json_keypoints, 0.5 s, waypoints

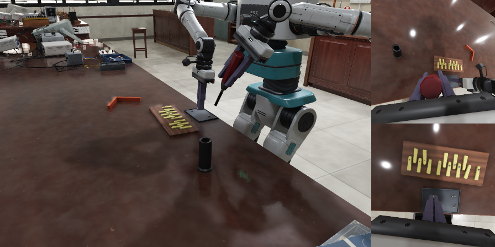R 409 20 54, 6 -1 -100, -9 -100 0, 2. L 449 263 240, 36 -42 -83, 8 -88 47, 33. Base. Camera 973 1037 489, -40 -82 -40, -90 44 0
{"right": {"points": [400.9, 20.9, 173.9, 409.6, 31.0, 54.2, 407.6, 9.5, 54.2]}, "left": {"points": [406.2, 313.3, 340.0, 451.5, 239.6, 252.6, 447.4, 286.5, 227.4]}, "base": [0.0, 0.0, 0.000]}

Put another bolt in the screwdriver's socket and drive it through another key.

{"right": {"points": [397.2, 4.1, 177.6, 401.7, 18.7, 58.1, 412.0, 1.6, 58.1]}, "left": {"points": [405.5, 313.5, 340.5, 449.6, 254.6, 245.2, 448.0, 272.2, 235.7]}, "base": [-0.1, 0.1, 0.000]}
